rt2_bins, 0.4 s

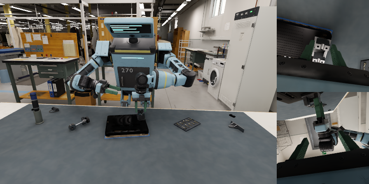R 452 -68 961, 0 97 -24, -100 -1 -5, 84. L 456 82 834, 2 0 -100, -19 98 -1, 45. Base. Camera 1337 122 1271, -94 -6 -33, -7 100 1

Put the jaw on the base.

0 117 61 125 75 90 150 80 128 128 139 128 128 128 151 128 128 128
